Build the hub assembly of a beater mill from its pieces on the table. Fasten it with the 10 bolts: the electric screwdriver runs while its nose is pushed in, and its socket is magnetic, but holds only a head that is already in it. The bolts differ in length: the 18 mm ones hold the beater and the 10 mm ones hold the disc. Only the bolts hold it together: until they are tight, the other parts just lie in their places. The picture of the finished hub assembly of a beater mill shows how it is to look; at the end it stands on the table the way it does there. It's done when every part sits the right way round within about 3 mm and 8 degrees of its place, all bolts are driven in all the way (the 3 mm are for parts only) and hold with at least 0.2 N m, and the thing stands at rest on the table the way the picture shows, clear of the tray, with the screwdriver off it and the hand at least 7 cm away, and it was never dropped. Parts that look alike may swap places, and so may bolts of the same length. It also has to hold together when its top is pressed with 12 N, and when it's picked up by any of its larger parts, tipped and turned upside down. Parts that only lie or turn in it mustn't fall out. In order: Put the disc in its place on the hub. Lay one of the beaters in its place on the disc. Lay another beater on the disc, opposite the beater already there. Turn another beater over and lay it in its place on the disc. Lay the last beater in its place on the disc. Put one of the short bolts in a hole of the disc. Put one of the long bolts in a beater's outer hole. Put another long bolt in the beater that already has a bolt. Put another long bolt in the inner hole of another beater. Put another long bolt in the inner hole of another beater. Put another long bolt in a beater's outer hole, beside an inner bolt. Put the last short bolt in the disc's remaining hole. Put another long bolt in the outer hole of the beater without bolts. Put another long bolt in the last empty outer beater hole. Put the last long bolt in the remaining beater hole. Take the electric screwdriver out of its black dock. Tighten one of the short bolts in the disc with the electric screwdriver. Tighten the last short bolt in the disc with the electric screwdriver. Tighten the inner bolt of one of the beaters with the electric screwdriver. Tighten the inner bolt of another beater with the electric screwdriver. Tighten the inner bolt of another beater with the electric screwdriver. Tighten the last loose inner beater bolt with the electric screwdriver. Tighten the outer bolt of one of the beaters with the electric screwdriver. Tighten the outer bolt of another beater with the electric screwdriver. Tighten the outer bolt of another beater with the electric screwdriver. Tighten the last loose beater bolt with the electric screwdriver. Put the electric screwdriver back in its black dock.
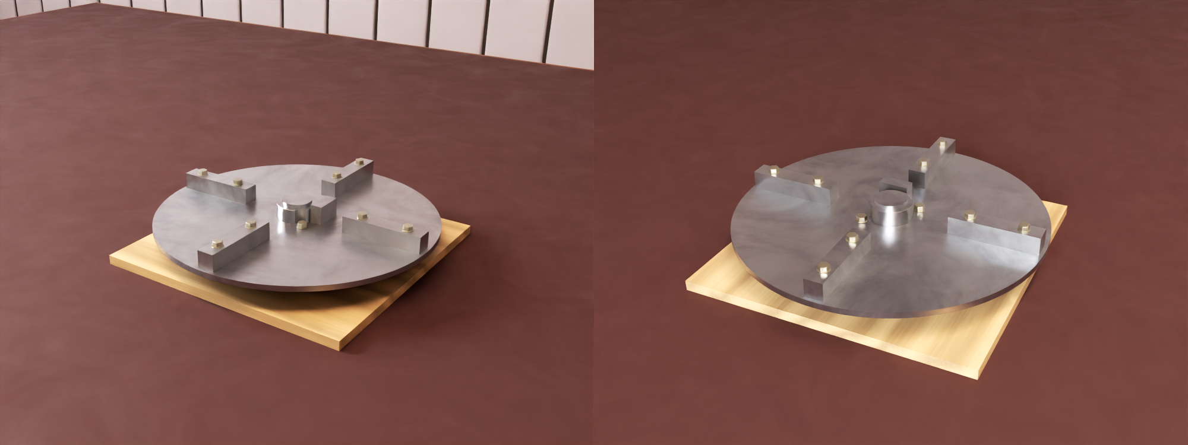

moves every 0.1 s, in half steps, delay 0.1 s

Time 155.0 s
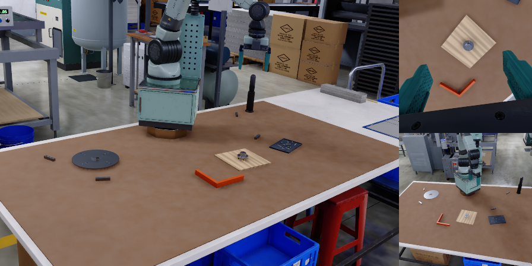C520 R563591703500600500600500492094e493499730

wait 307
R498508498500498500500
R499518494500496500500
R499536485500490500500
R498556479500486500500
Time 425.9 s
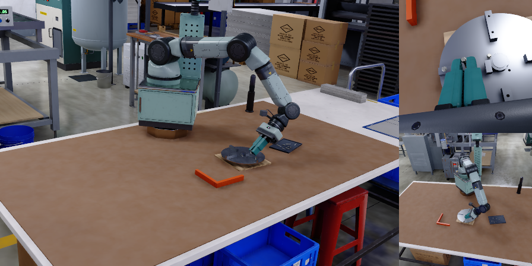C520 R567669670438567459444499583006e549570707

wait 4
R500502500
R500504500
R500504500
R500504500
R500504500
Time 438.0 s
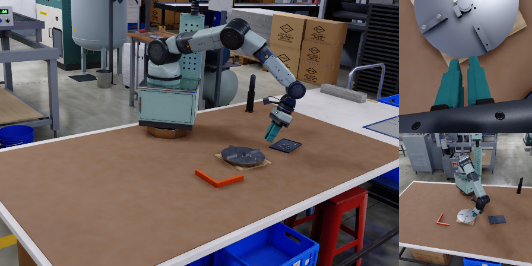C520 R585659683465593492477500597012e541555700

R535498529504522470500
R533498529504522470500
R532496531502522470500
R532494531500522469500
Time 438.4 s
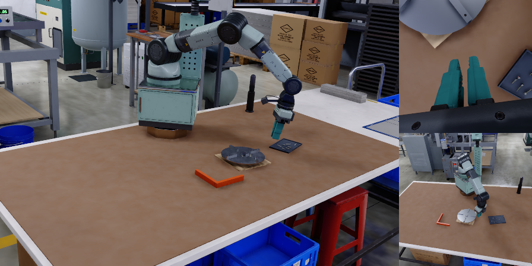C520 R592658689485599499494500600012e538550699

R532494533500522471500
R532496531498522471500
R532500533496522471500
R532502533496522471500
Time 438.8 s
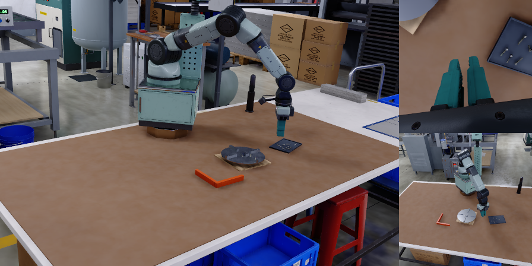C520 R599657696507600499510500599012e536543702

R530508533495522473500
R529514537493522472500
R529522537491522472500
R527532536489522471500
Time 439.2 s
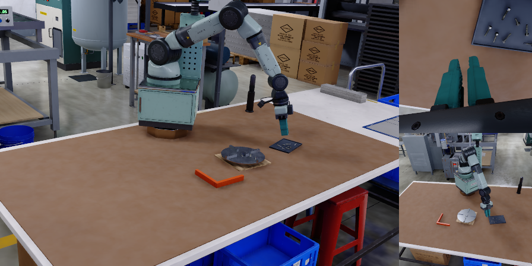C520 R606659704527596493527500596012e540538714

R525540538489522473500
R525540536489522475500
R523538529488518477500
R520536524489514482500
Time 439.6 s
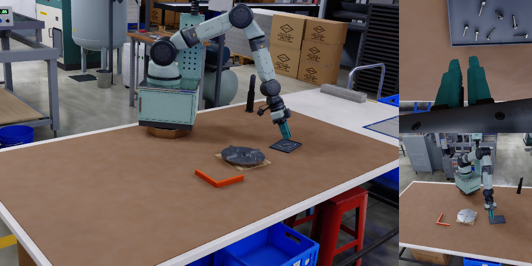C520 R612667711543588480542499591012e551544743

R512530513492510488500
R507522507
R502512502498502498500
hold
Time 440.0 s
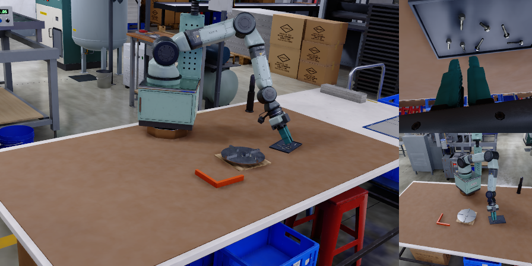C520 R615673715550582472549500587012e555554759

R500502502
hold
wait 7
R500502500
R500506500
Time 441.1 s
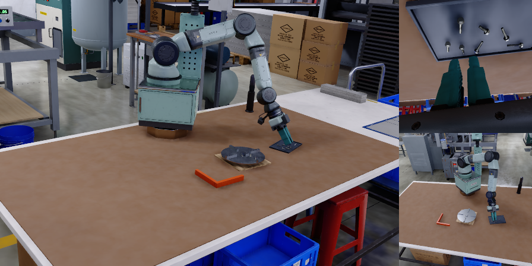C520 R614674715550582472549500587012e555555760

R500510498
R500512498
R500512500
R500512500
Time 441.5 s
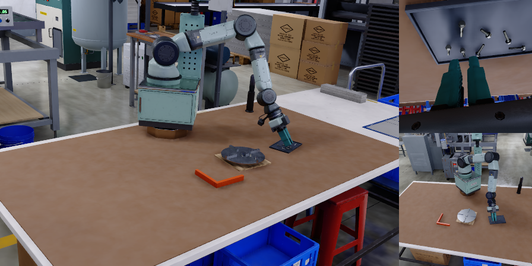C520 R615675715550582472549500587012e556557760

R500510500
R500508500
hold
R500504500
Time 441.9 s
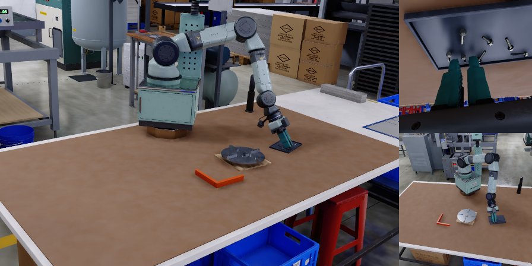C520 R615678715550582472549500587012e556559760

R500504500
hold
hold
hold
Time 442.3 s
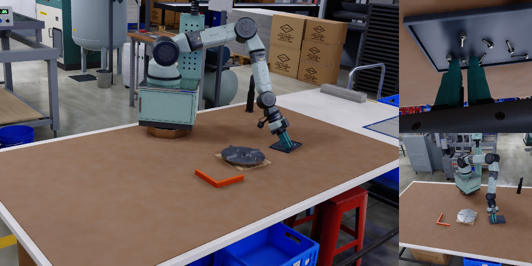C520 R615678715550582472549500587012e556559760

hold
hold
hold
hold
hold
hold
hold
R500500500500500500488
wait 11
R500498500
R500494500
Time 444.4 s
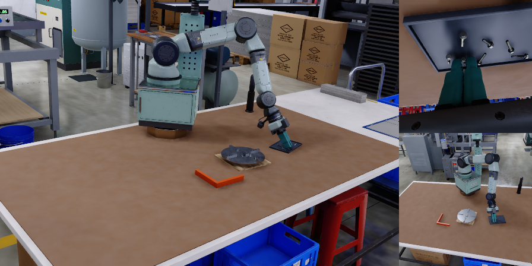C520 R615678715550582472549500587006e556559760

R498486498500500502500
R493474494503502507500
R486462489508504512500
R477456481513508519500
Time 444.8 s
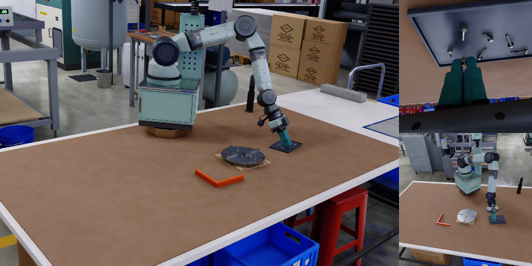C520 R614675714548583472550500587006e556556759

R471452474516510524500
R467450473519510528500
R463450470520510531500
R464452468522510531500
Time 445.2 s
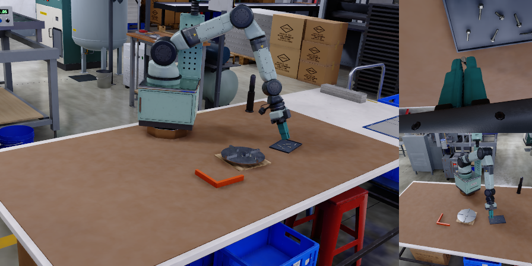C520 R608665710532592479556500583006e549542739

R461460470523512529500
R461468470525512529500
R463478472525512529500
R463488472525512528500
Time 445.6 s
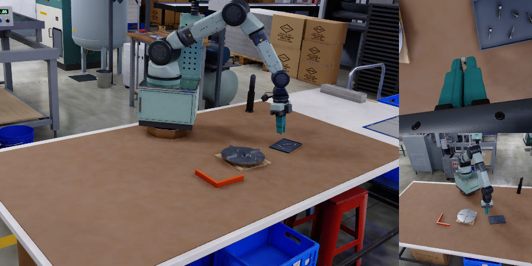C520 R600656703510599492562500578006e541537719

R463494472525512528500
R461498472525510528500
R462500474525510526500
R462502474526512524500
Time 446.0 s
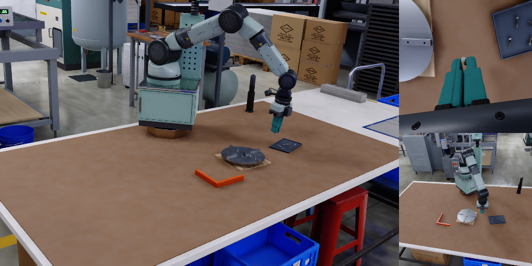C520 R592654697489599511569500573006e539543707

R460504474526512524500
R458506475527512526500
R460508476527510526500
R462518476528510524500
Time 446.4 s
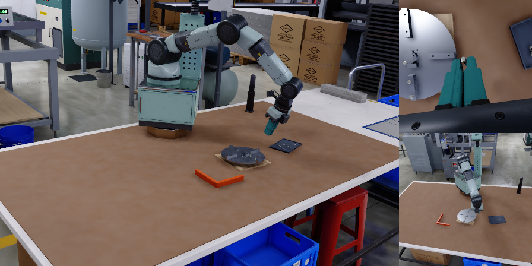C520 R583655691473591531575499566006e538553697

R460528478528512522500
R459538480527512520500
R463544480525510519500
R470544486521508517500
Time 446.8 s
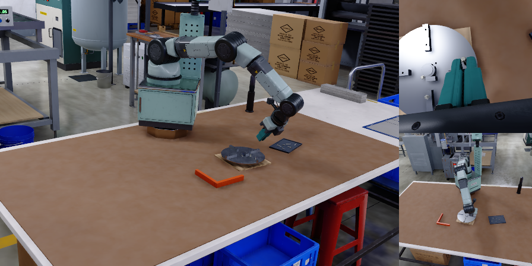C520 R575660686463577551581499559006e537569689

R480538490516506511500
R489526494
R494516499504500503500
hold
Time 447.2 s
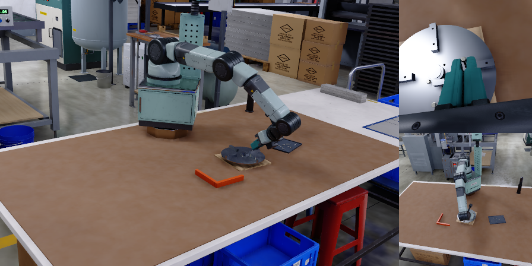C520 R570668684459567562583500555006e536586686

R500502500500500500500
hold
hold
hold
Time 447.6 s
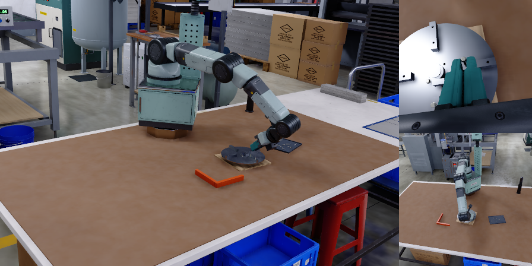C520 R570669684459567562583500556006e536587686

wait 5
R500502500
hold
R500504500
R500504500
R500504502
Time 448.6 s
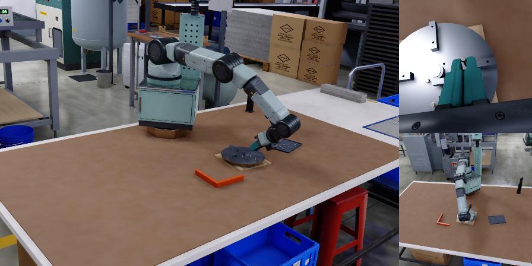C520 R570669684459567562583500556006e536587686

R500504502
R500504500
hold
hold
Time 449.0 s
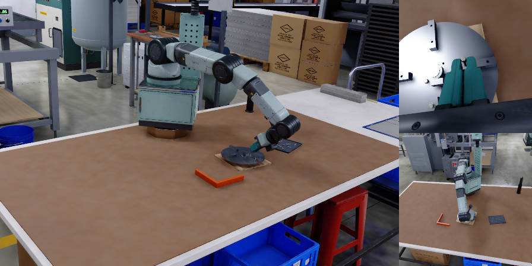C520 R570670684459567562583500556006e536588686

R502502500
hold
hold
hold
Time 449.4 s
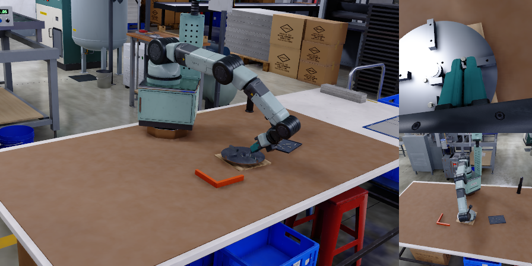C520 R570671684459567562583500556006e537589686

R500502500
hold
hold
R500502500
hold
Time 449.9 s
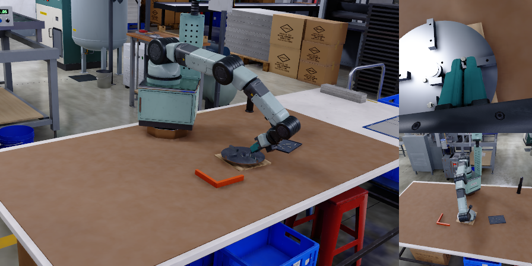C520 R570671684459567562583500556006e537589686

R500504500
R500508500
R500508500
hold
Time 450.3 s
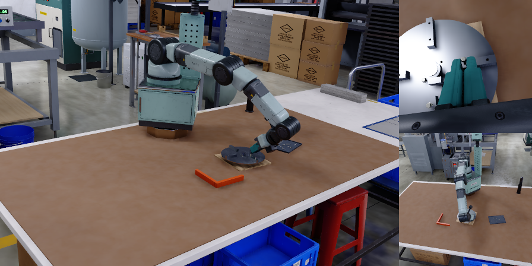C520 R570672684459567562583500556006e537590686

hold
hold
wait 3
R500500500500500500515
R500500500500500500506
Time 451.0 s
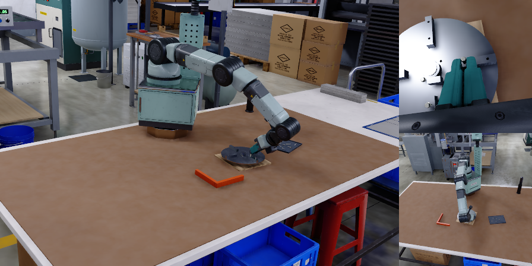C520 R570672684459567562583500556006e537590687

hold
hold
hold
hold
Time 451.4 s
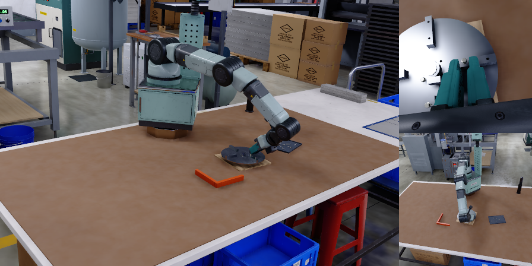C520 R570672684459567562583500556012e537590687

hold
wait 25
Re510496512
Re518494520
Re520496522
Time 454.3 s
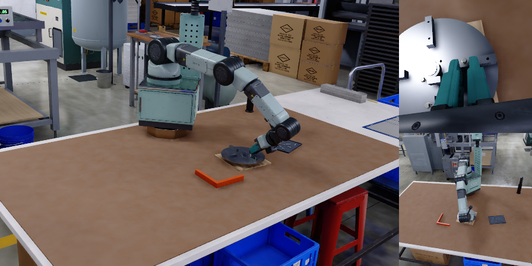C520 R570672684459567562583500556012e538590687

Re518498522
R500500500e518500522
Re518502522
R500498500e514502519
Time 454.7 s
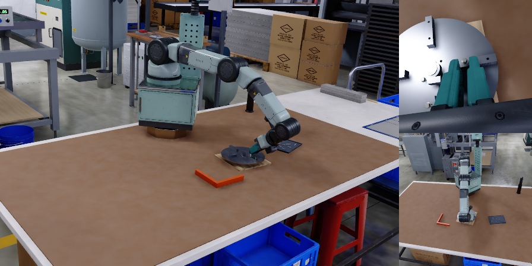C520 R570672684459567562583500555012e542590692

R500492500
R500484500
R504474503498500498500
R507464506493498494500
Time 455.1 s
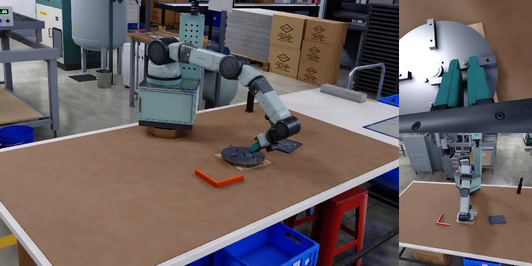C520 R570670684459567562583500555012e544588695

R514456511486496491500
R523456517480496488500
R530468522475494483500
R534478525471492480500e514416560
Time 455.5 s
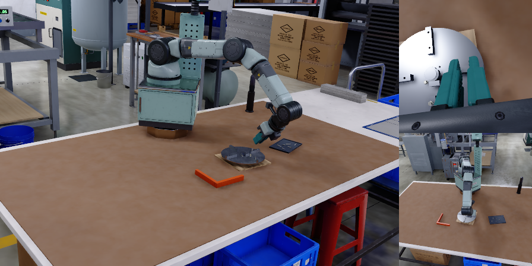C520 R574661687463577553582500557012e546572700

R535486528470492478500
R535492529470494478500
R533494529470494478500
R534494531470492478500
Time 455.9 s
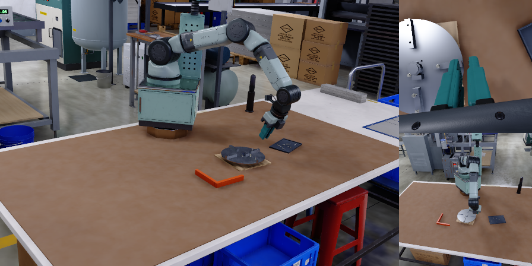C520 R581659693475591533579500562012e548555712

R534496531470492476500
R534496531470494476500
R534494533470494476500
R534496533472492476500
